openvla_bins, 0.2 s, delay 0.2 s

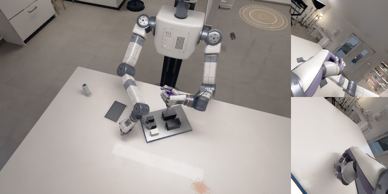R -118 226 1056, -10 50 86, -81 46 -36, 4, tips 18 33 106, 18 60 108, 6 43 74, -10 40 66, -21 39 59. L 84 -48 870, -69 -61 39, 72 -47 52, 0, tips 36 -65 102, 20 -36 70, 6 -35 70, -9 -29 68, -21 -28 67. Base. Camera 1784, 2 -56 -83

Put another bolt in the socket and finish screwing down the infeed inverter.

129 132 133 128 128 128 19 128 128 128 128 128 128 128 128 128 128 128 128 128 128 128 128 128 128 128 128 128 0 128 128 128 128 128 128 128 128 129 128 128 128 128 128 128 128 128 128
